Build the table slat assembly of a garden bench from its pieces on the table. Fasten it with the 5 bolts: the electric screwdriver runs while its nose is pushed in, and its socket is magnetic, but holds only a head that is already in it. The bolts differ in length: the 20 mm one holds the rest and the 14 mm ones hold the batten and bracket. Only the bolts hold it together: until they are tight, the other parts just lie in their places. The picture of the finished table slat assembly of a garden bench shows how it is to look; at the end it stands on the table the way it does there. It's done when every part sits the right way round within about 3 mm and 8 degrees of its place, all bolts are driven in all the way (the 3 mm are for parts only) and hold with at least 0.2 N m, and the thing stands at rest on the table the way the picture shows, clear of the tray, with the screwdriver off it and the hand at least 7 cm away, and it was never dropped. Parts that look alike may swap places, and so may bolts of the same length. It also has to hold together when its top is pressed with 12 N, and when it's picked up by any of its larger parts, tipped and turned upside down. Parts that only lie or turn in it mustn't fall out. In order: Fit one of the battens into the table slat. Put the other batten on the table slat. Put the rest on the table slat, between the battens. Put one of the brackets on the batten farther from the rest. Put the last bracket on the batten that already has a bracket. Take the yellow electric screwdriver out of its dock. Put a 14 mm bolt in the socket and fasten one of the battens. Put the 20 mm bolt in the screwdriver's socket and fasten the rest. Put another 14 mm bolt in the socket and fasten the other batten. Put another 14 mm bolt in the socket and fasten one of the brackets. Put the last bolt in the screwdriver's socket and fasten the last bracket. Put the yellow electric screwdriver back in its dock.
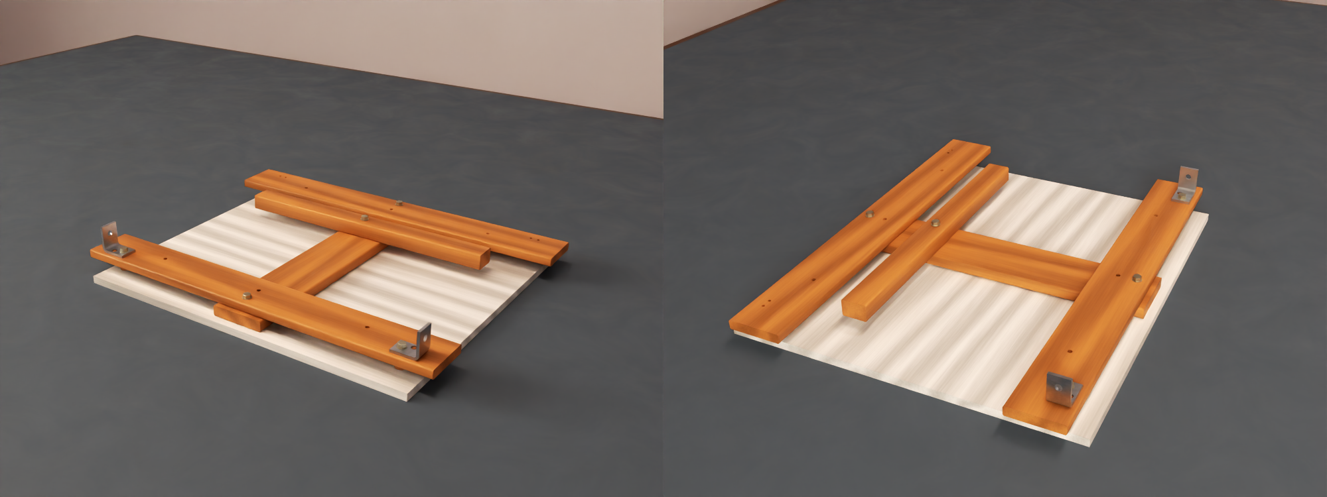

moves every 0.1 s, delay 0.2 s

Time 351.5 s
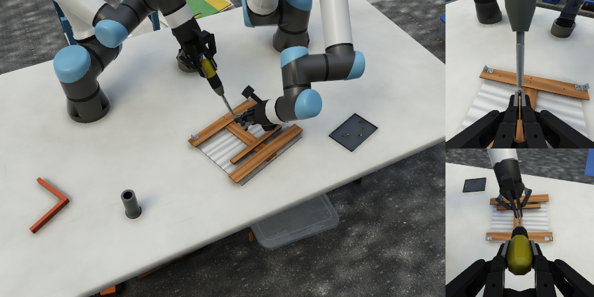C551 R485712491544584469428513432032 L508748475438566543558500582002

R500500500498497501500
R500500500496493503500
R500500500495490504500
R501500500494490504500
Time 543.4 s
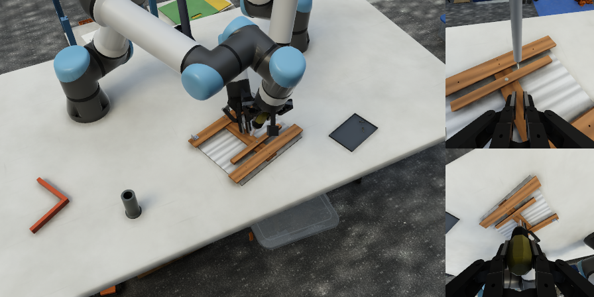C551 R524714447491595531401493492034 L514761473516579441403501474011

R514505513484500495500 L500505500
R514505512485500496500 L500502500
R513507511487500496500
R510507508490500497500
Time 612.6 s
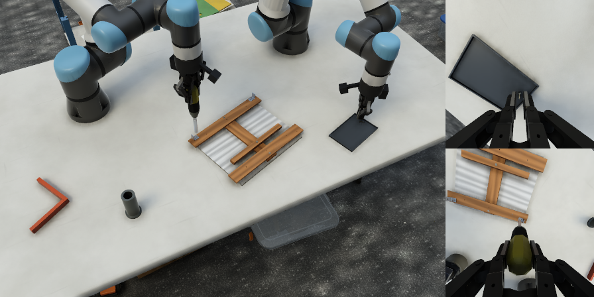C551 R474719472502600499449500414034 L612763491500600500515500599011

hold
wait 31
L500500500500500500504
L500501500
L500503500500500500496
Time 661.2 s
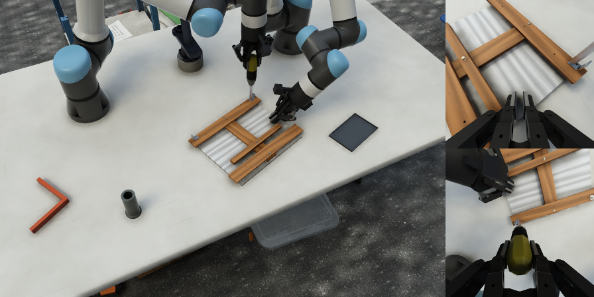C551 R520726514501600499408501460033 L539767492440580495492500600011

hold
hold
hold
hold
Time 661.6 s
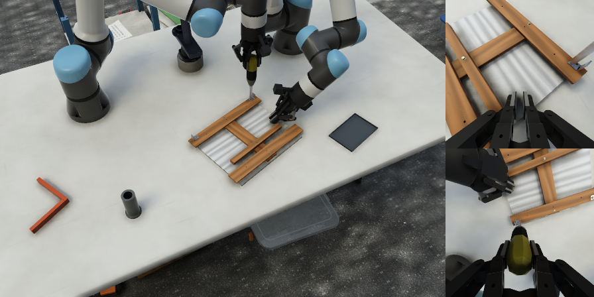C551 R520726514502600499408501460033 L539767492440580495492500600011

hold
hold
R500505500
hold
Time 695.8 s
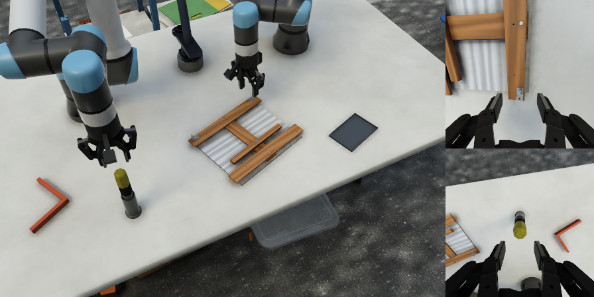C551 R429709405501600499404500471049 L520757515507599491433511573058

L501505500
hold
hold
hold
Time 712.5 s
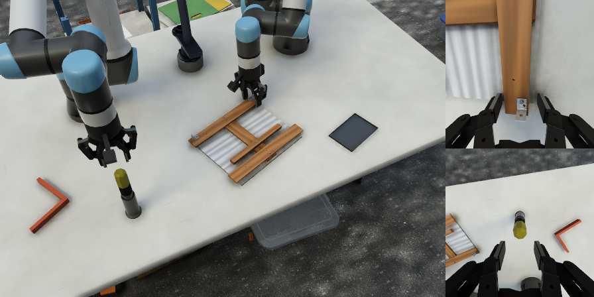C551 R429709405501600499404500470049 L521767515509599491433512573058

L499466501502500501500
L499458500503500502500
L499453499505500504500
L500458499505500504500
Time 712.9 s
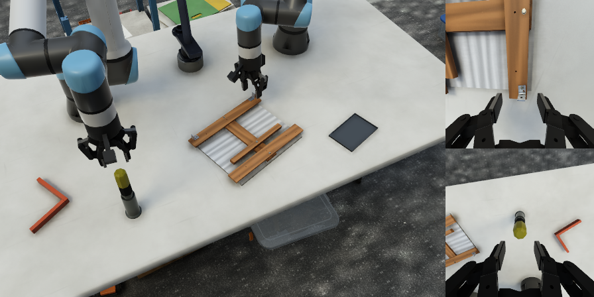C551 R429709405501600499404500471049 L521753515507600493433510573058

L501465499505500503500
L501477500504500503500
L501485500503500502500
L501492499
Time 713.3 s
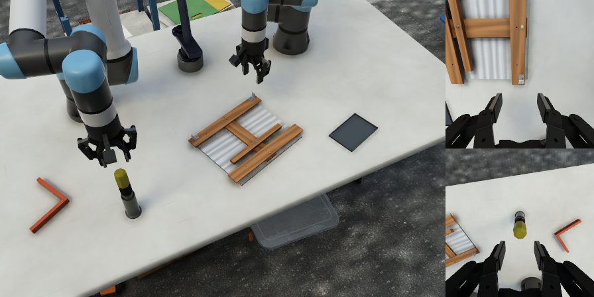C551 R429709405501600499404500470049 L521738515501600498433502574058

L500496499
hold
hold
hold
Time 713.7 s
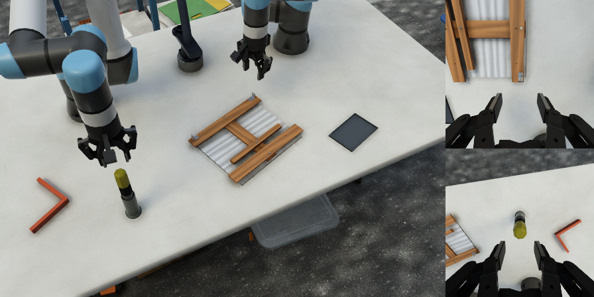C551 R429709405501600499404500470049 L521735515501600500433500574058

hold
hold
hold
hold
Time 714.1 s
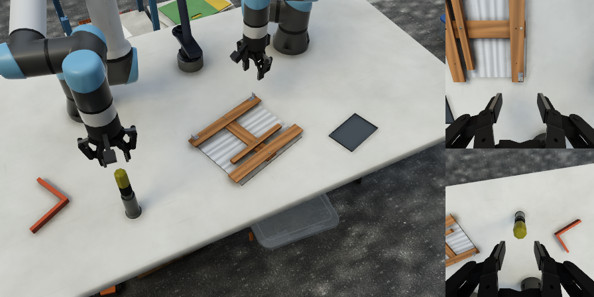C551 R429709405501600499404500471049 L521735515501600500433500574058

hold
hold
hold
hold
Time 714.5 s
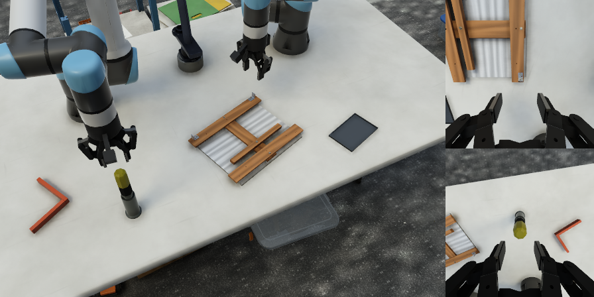C551 R429709405501600499404500471049 L521735515501600500433500574058

done
